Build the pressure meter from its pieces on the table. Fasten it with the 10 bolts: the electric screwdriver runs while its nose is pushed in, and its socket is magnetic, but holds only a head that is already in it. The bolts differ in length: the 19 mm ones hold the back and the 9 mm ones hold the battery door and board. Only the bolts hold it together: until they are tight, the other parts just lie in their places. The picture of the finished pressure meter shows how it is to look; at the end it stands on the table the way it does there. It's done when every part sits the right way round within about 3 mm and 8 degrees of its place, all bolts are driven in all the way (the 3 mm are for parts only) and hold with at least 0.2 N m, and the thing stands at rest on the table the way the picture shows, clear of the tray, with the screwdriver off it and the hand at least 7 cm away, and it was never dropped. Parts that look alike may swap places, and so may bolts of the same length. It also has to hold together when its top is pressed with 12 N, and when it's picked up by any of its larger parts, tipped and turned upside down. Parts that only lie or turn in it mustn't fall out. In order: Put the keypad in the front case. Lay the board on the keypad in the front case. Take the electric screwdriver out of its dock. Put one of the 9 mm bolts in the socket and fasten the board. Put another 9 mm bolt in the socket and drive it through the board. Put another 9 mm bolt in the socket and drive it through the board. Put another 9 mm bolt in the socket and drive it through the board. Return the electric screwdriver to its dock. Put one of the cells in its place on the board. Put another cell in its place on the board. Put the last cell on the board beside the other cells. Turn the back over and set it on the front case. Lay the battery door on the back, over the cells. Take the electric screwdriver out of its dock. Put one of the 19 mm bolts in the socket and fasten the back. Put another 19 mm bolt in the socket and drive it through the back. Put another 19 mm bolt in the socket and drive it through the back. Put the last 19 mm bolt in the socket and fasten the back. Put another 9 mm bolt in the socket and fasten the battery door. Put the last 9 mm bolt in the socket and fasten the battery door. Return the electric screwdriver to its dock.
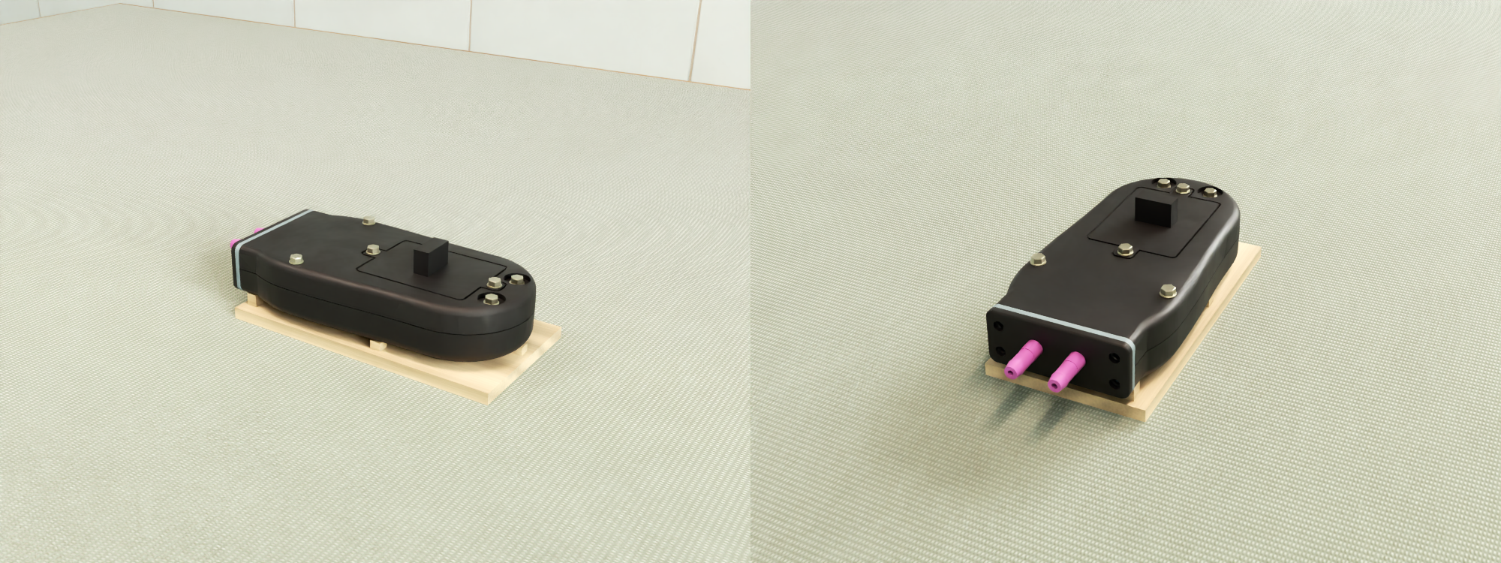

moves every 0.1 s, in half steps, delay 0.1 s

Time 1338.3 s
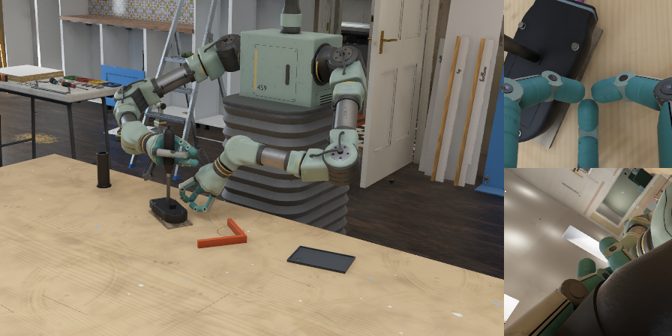C517 R459627680572503431569502572026t500527635i513513656m485508655e403610788 L458666697439575525523486596008t500512633i510494633m490494633e560622659

R500510502t506508493i500496499
R500510502t506508493
R500512502t506508493i500496499
Rt506508493i500496499
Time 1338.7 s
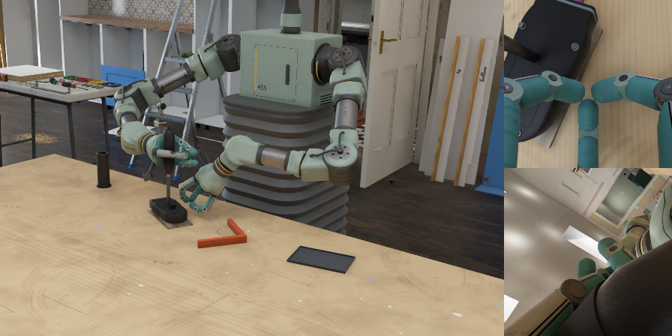C517 R459627680572503431569502572025t500527635i512512655m484508655e403610788 L458666697439575525523486596008t500512633i510494633m490494633e560622659

R500514502t506508493i499495499
R501516504t506508493i499495499
Rt506508493m501497499
R501518504t506508493
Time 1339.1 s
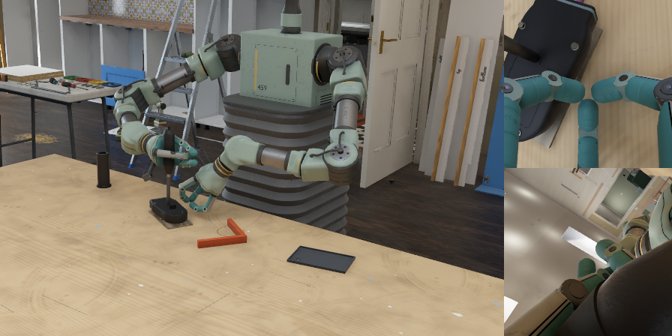C517 R459627680572504431569502572023t500527635i510511654m485507655e403610788 L458666697439575525523486596008t500512633i510494633m490494633e560622659

Rt506508493
R500520502t506508493i501496500m501497500
Rt506508493i501496501m502497500
R498522502t506508493i502496501m501498500
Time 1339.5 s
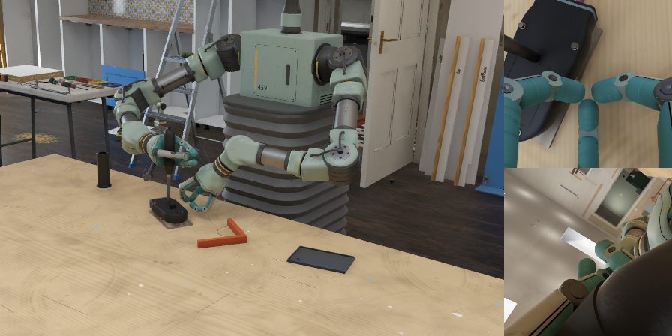C517 R459628679572504431569502572024t500527635i510511654m484508656e403610788 L458666697439575525523486596008t500512633i510494633m490494633e560622659

R499524504t506508493i503496501
R499524504t506508493i504497501m501498500
Rt506508493
Rt506508493m503497499
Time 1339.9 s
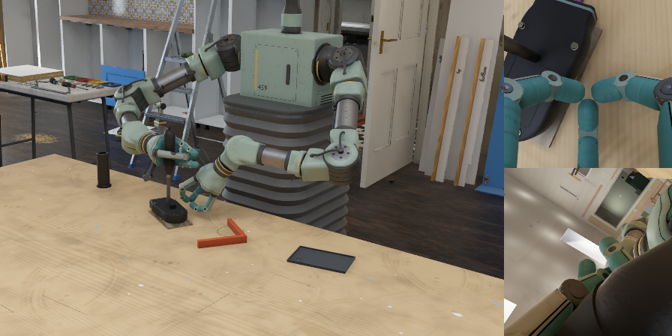C517 R459628679572505431569502572030t500527635i515514656m482510657e403610787 L458666697439575525523486596008t500512633i510494633m490494633e560622659

Rt506508493i499494499m505495498
R499524504t506508493i498493499
Rt506508493i499494499m501497499
Rt506508493m501498499
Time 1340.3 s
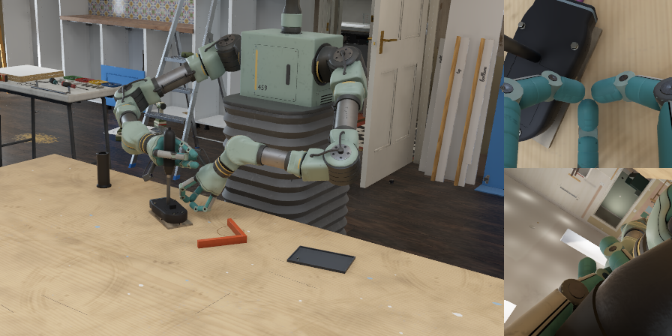C517 R459628679572505431569502572025t500527635i513513656m486507655e403610787 L458666697439575525523486596008t500512633i510494633m490494633e560622659

Rt506508493
Rt506508493
Rt506508493i502495500m500498500
Rt506508493
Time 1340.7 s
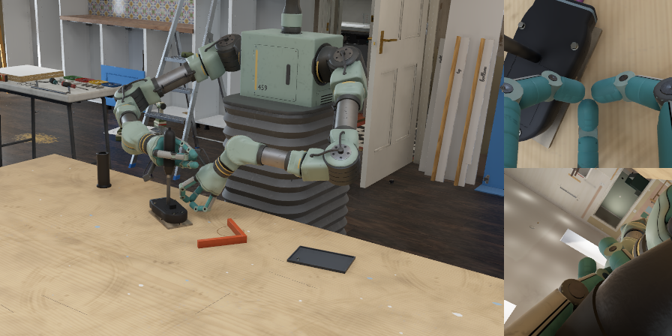C517 R459628679572505431569502572025t500527635i513513656m486507655e403610787 L458666697439575525523486596008t500512633i510494633m490494633e560622659

Rt506508493
Rt506508493i501494499
Rt506508493
Rt506508493
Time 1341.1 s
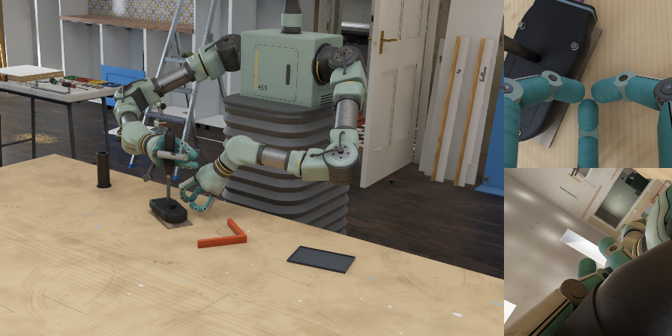C517 R459628679572505431569502572024t500527635i512512655m485508655e403610787 L458666697439575525523486596008t500512633i510494633m490494633e560622659

Rt506508493i501494500
Rt506508493i502495500
Rt506508493i501495500m500498500
Rt506508493i502495500
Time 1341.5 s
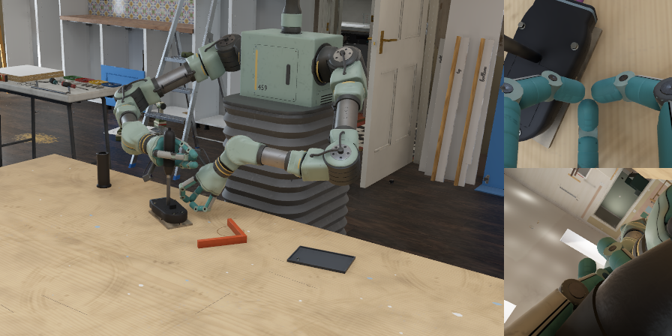C517 R459628679572505431569502572024t500527635i512512655m485508655e403610787 L458666697439575525523486596008t500512633i510494633m490494633e560622659

Rt506508493
Rt506508493
Rt506508493i502495500
Rt506508493
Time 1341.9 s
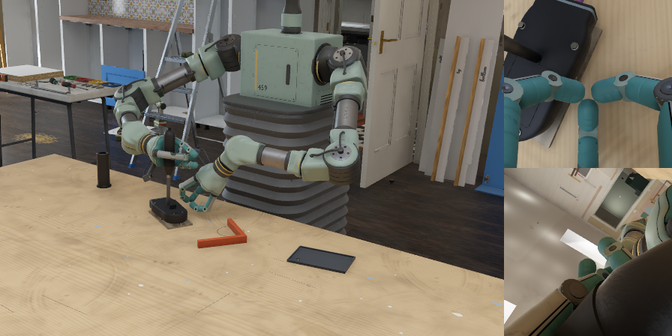C517 R459628679572505431569502572026t500527635i513512655m484508656e403610787 L458666697439575525523486596008t500512633i510494633m490494633e560622659

Rt506508493
Rt506508493i502495500
Rt506508493
Rt507508493i501495500m502497500
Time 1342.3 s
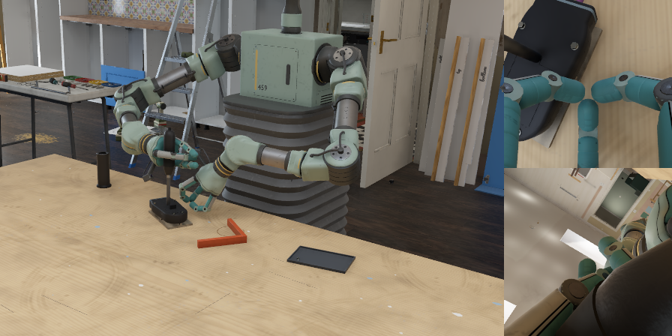C517 R459628679572505431569502572026t500527635i513512655m484508656e403610787 L458666697439575525523486596008t500512633i510494633m490494633e560622659

Rt507508493
Rt507508493
Rt507508493m504495499
Rt507508493m505494498
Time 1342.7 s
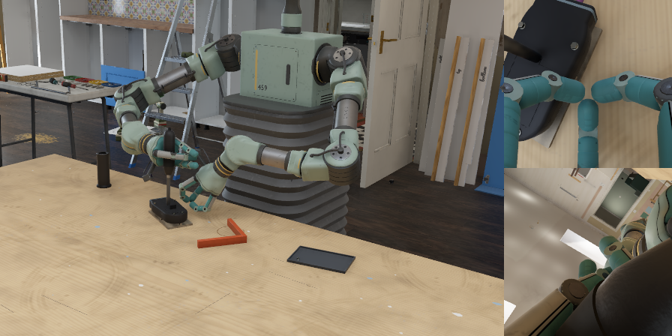C517 R459628679572505431569502572028t500527635i514513656m483510656e403610787 L458666697439575525523486596008t500512633i510494633m490494633e560622659

Rt507508493m506493498
Rt507509493m503495498
R501522504t507509492i500495499m500496499
Rt506509492
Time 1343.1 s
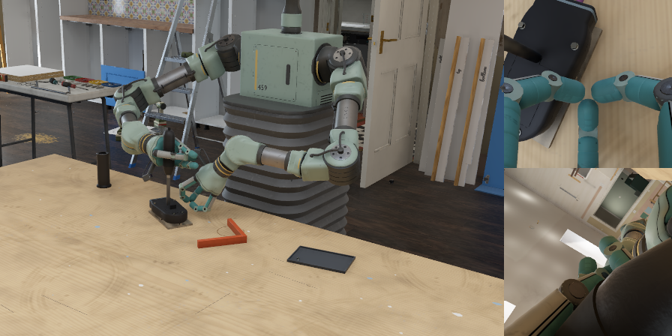C517 R459628679572505431569503572024t500525637i513513656m486508656e403609787 L458666697439575525523486596008t500512633i510494633m490494633e560622659

Rt506510491i500495499m499496499
Rt506509492m499496498
Rt507509492i500495500
Rt506508493i500495500
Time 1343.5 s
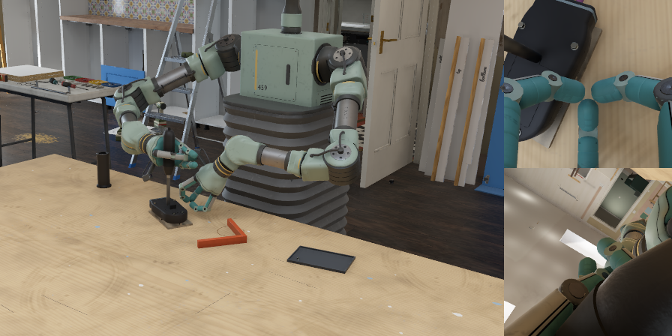C517 R459628679572505431569503572023t500527635i512512655m487506655e403609787 L458666697439575525523486596008t500512633i510494633m490494633e560622659

Rt507508493
Rt507508493i501495500m497499500
Rt507508493m496500501
Rt507508493m495501501
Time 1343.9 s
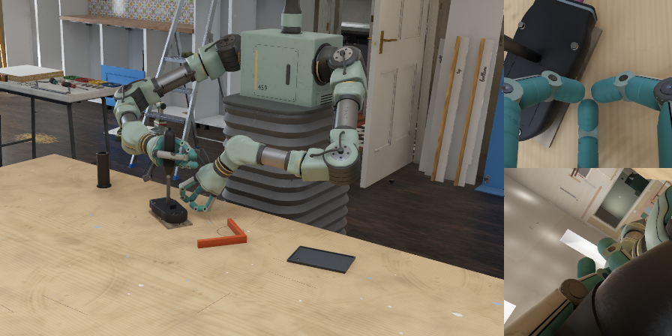C517 R459628679572505431569502572025t500527634i513513656m485507654e403610787 L458666697439575525523486596008t500512633i510494633m490494633e560622659

Rt507508493i501495500
Rt507508493i502495500m496500501
Rt507508493i501495499m496501501
Rt507508493
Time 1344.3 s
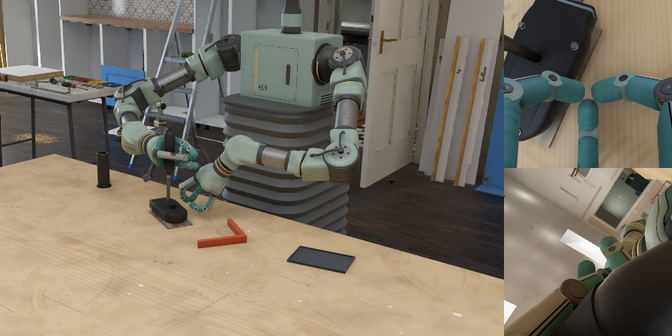C517 R459628679572505431569502572028t500527634i513513656m481509655e403610787 L458666697439575525523486596008t500512633i510494633m490494633e560622659

Rt507508493m499500501
Rt507508493m500499500
Rt507508493i501495500m501498500
Rt507508493i502495500m504496499
Rt507508493i501495500
